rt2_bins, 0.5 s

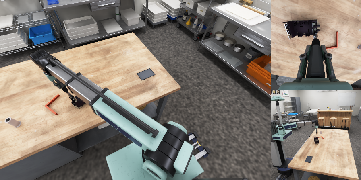R 689 347 238, 1 1 -100, -36 93 0, 29. Base. Camera 19 138 899, 52 -25 -82, -44 -90 0

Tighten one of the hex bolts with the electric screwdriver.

0 126 126 128 128 128 128 255 128 128 128
